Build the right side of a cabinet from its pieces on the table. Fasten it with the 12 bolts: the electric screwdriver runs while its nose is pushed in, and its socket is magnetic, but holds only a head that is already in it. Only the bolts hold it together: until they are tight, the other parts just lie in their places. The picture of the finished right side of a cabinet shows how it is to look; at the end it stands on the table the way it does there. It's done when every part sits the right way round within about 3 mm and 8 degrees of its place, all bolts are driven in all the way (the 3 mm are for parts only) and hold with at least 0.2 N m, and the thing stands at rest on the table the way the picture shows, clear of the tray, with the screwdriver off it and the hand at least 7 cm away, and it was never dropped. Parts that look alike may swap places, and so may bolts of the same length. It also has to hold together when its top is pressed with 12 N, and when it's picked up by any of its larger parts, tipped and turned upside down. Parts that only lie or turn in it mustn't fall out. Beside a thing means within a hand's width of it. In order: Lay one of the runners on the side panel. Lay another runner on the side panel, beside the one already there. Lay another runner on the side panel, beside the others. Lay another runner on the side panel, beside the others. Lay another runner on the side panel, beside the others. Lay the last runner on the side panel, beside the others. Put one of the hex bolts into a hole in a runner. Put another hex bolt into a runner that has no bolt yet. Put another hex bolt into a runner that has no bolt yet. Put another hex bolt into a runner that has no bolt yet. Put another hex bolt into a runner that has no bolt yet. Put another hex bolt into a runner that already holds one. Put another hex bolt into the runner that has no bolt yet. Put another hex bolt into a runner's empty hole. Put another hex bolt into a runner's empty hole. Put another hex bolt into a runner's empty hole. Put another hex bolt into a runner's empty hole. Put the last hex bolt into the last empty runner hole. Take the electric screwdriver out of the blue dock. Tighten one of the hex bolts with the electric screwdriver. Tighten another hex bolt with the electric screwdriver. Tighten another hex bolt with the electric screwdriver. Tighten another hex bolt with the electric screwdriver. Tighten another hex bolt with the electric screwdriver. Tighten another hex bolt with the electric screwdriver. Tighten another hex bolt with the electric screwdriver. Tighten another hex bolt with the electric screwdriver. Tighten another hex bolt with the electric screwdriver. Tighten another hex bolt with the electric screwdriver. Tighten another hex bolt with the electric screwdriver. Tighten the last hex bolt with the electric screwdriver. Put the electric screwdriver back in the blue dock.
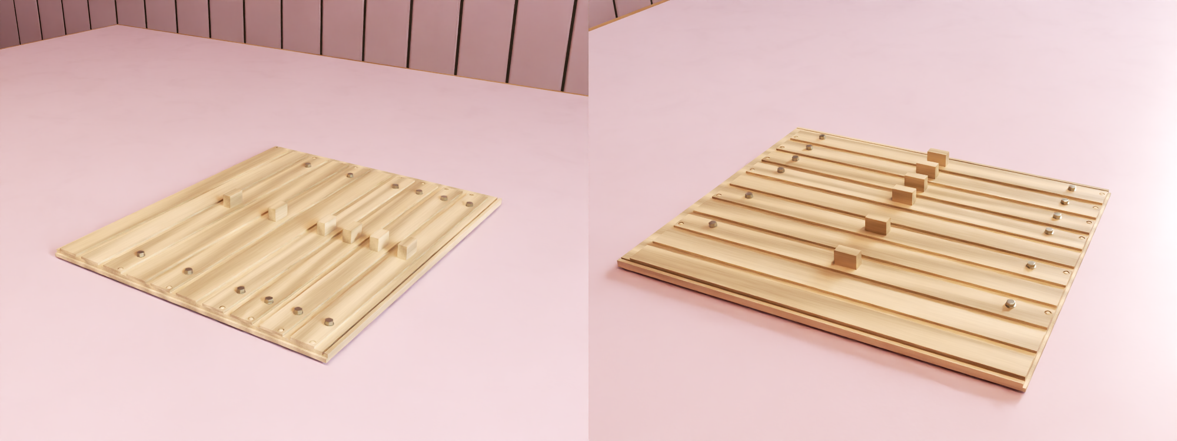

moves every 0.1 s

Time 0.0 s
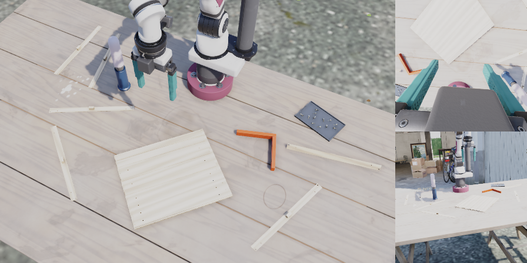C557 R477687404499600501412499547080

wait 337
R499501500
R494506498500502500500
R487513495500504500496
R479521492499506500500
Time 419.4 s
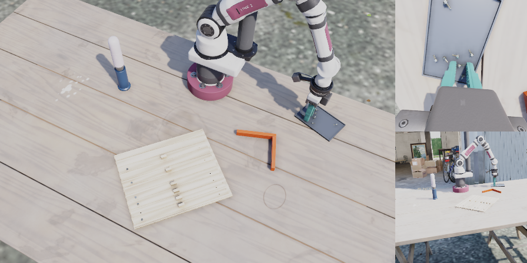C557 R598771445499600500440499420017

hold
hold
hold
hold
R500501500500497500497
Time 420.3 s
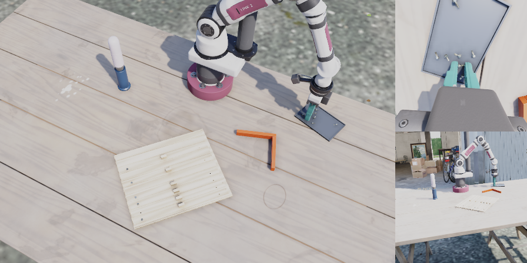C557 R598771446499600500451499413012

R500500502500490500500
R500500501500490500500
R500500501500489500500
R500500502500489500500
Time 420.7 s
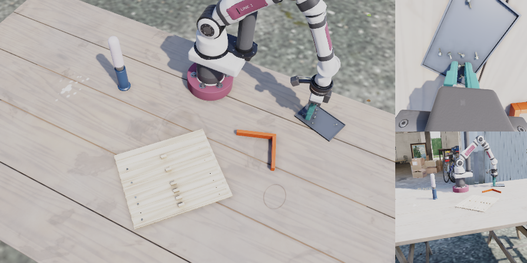C557 R598771446499600500466499406012

R500499502500489500500
R500499501500489500500
R500499501500489500500
R500499502500490500500
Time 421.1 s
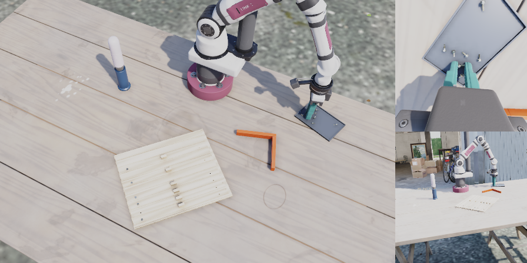C557 R598771447499600500482499402012

R500500502500490500500
R500500501500489500500
R500500501500489500500
R500500501500489500500
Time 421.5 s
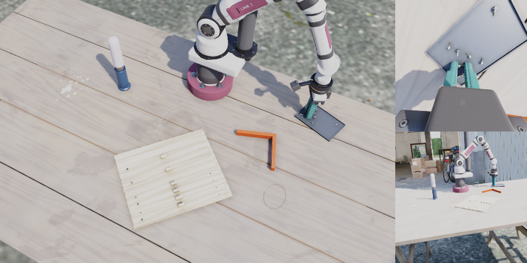C557 R598771447499600499498499400012

R501500501500489500500
R501500501500490500500
R500500501500490500500
R500501501500489500500
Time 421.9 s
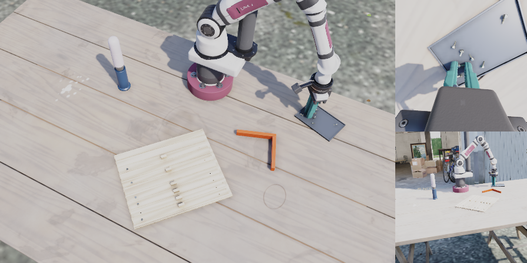C557 R598771448499600499515499401012

R500500501500489500500
R500500501500489500500
R500500501500489500500
R500501501500490500500
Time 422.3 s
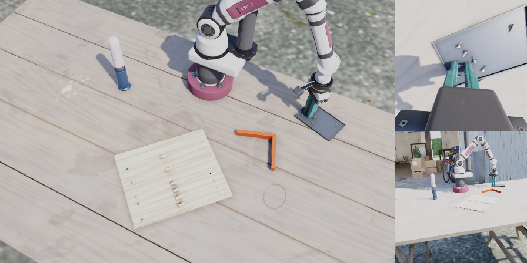C557 R598771448499600499532499405012

R500501502500490500500
R500500502500489500500
R500500501500489500500
R500500501500490500500
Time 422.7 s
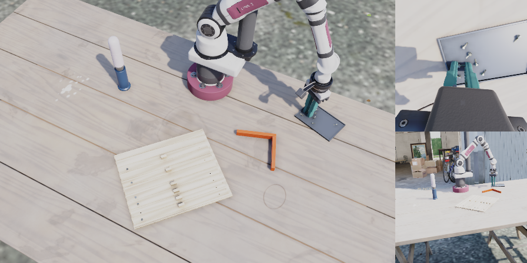C557 R598771449499600499547499412012

R500500501500491500506
hold
R500500500500498500500
hold
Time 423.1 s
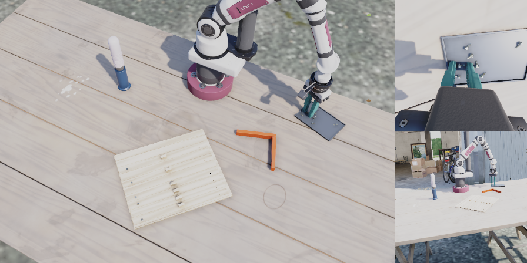C557 R598771449499600499554499416018

hold
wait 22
R500498500
R500492500500501500500
R500488500500504499503
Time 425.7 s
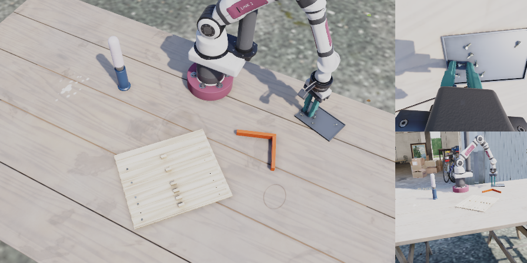C557 R598769449499600498554499416018

R500489500500510499503
R500492500499517499503
R499495501498524498495
R499497502498529497493
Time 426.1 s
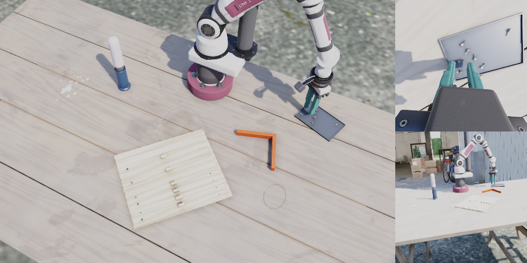C557 R598766449501600497536497407021

R499498502499531497500
R500498501499532497500
R499499501499533496500
R499501501499532496500
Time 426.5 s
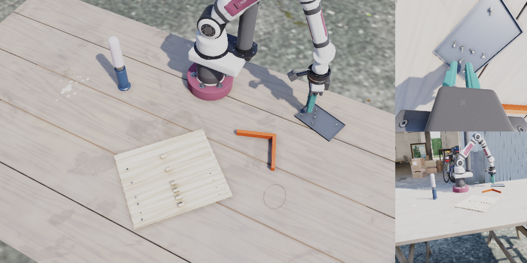C557 R598765450504600494489494401014

R499501501499532496500
R500501502500531495503
R500503501500530495500
R499505501501526495500
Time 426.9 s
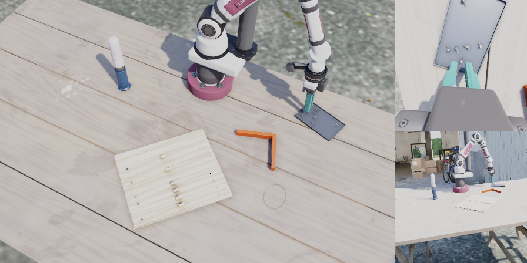C557 R598766451508599490439496420016

R500507501501518496496
R500507500500511498500
R500504500
R500501500500501500500
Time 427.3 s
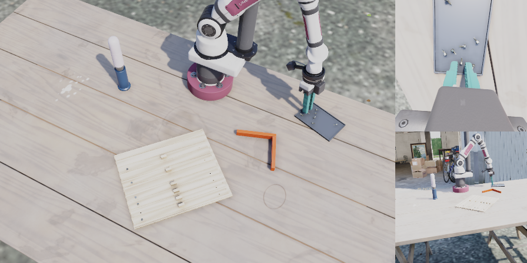C557 R598768451510599489425500433012

hold
hold
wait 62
R499502500
R499504500
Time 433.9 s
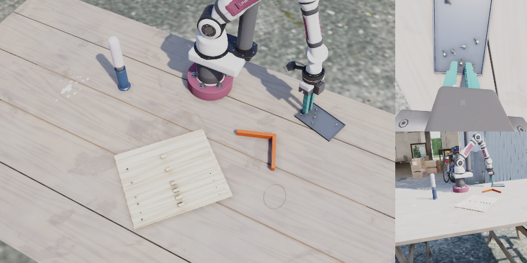C557 R598769451509599489426499433012

R500505500
R500506500
R500505501
hold
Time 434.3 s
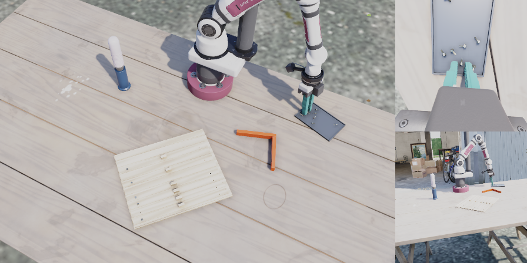C557 R598771451509599489425500433012

R500501500
R500501500500500500488
hold
hold
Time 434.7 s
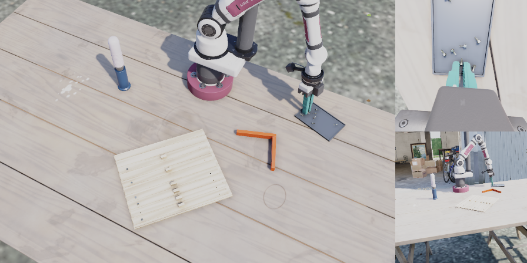C557 R598771451510599489425500433006

hold
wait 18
R500495499
R499488498500499500500
R495482491498497502500
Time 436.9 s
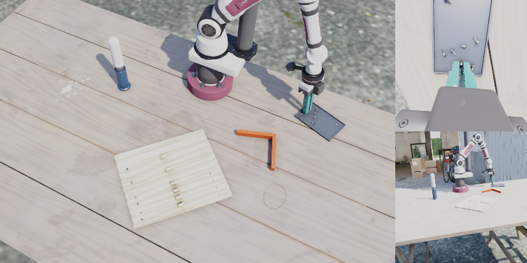C557 R598768451510599489426500433006

R491479481495494504500
R486482471491491507500
R482487462489488510500
R478491457488487512500
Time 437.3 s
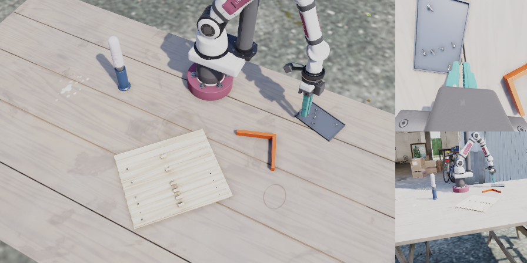C557 R592761439503598479436486424006

R475493457488487513500
R473495457489487514500
R472497458490487515500
R471498459491487517500
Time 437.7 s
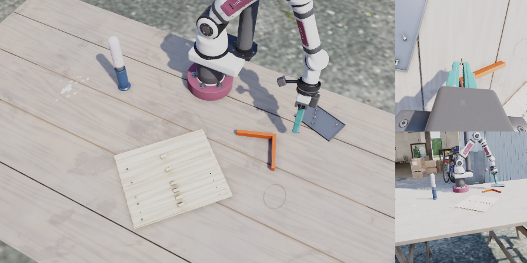C557 R582759423491594466455466418006

R470498460492487518500
R468498462493487519500
R467497464494488520500
R465497465496488522500
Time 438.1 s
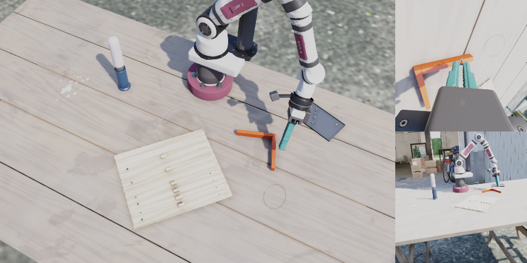C557 R566758404473584453486449415006

R464497466497488523500
R463497467499489523500
R462497468500490524500
R461497470502491526500
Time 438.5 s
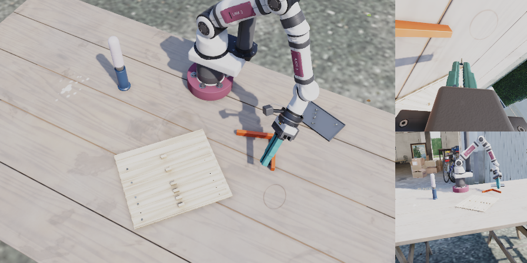C557 R550757390454572447518449416006

R459498472504491527500
R458499474506492527500
R457500476507493528500
R457503478509494528500
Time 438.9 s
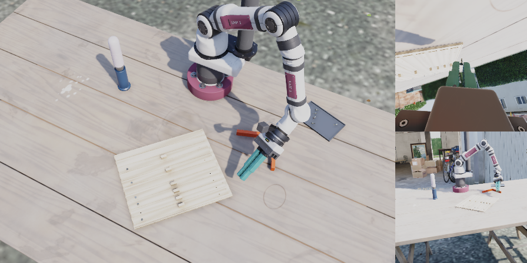C557 R534756379437557447542467415006

R459507481510495527500
R469512486509497521500
R482517492506499514500
R492515496503499507500
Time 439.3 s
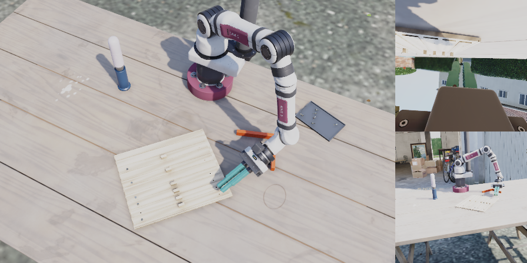C557 R518762372422539450553498415006

R498510499
R501507499
R501505499
R500503500
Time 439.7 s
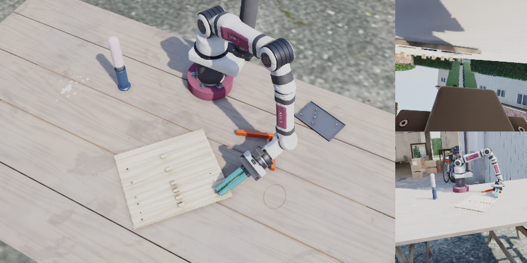C557 R518765371422538450554499416006

hold
hold
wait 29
R501501500
R501502501499501501500
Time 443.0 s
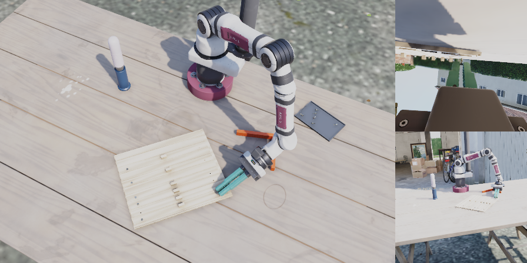C557 R518766371422538450554499416006

hold
R501501499
hold
R501501500
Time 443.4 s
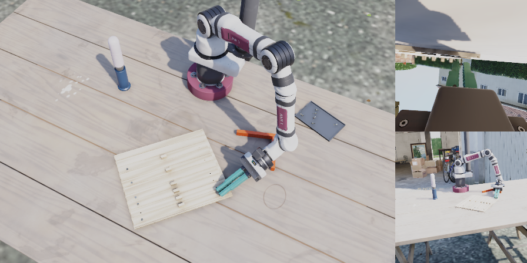C557 R518766371421537451553499415006

hold
R500501500
hold
R500501500
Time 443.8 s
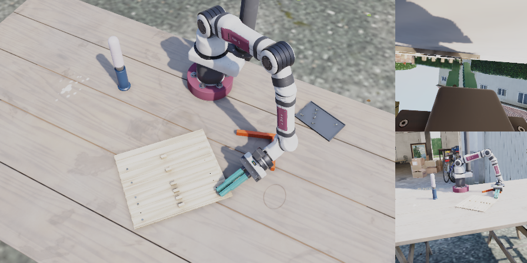C557 R519766371421537450553499415006

hold
hold
hold
hold
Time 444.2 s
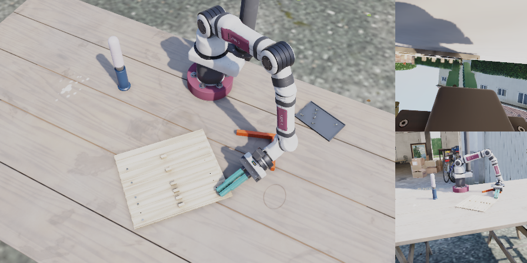C557 R519767371421537450553499415006

hold
R500500500500500501500
hold
hold
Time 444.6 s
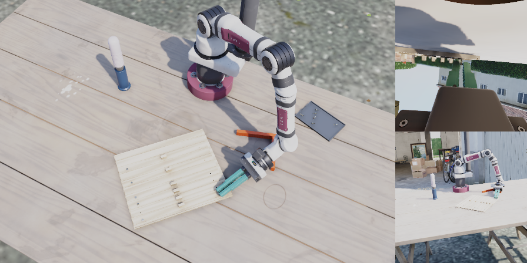C557 R519767371421536450553500415006

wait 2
R500501500
hold
R500501500
R500502500
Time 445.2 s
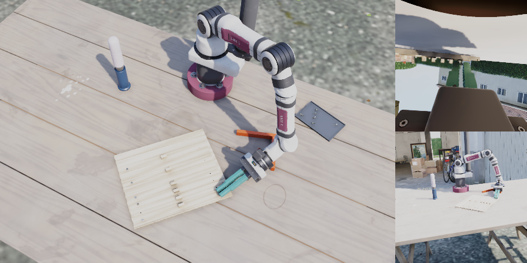C557 R519767371421536450553500415006

hold
R500501500500500500515
R500501500500500499507
hold
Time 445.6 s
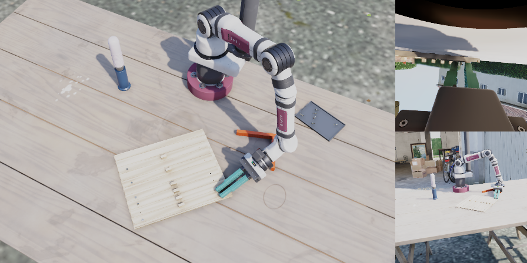C557 R519768371421536450553499415011

hold
hold
hold
hold
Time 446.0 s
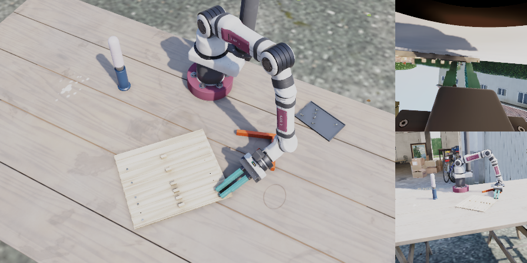C557 R519768371421536450553499415013

hold
hold
hold
hold
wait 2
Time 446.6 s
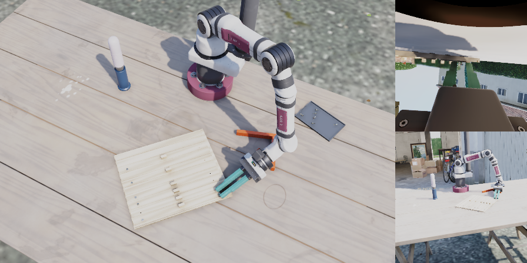C557 R519768371421536450553499415013

hold
hold
hold
hold
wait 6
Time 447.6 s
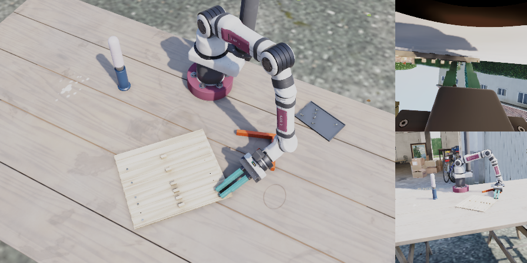C557 R519768371421536450553499415013

hold
hold
hold
hold
hold
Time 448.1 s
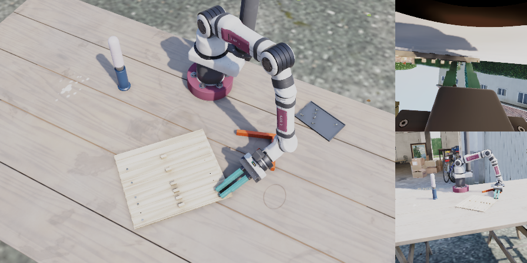C557 R519768371421536450553499415013

hold
hold
hold
hold
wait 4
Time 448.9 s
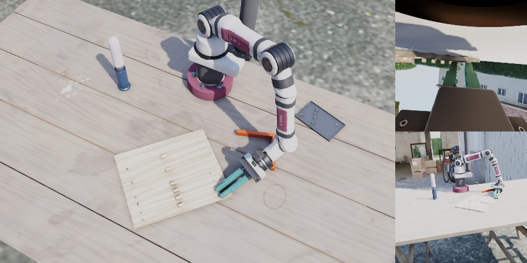C557 R519768371421536450553499415013

hold
hold
hold
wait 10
R500499500
